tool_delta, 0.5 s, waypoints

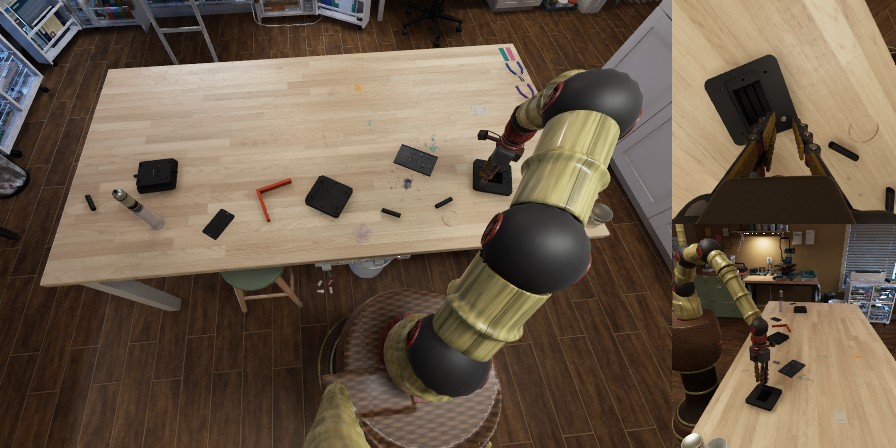R 519 886 585, 3 100 -2, -49 0 -87, 27. Base. Camera 954, 0 91 42, 100 0 0

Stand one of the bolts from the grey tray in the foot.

R503499500498497567500
